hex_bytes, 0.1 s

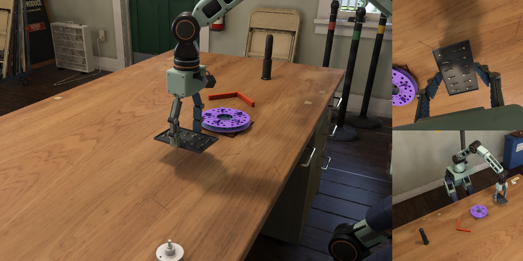R -23 434 908, -1 100 0, -53 0 -84, 95. Base. Camera 509, 0 42 91, 100 -1 0

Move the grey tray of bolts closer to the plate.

8557A47E98007FE7A65F9800800800
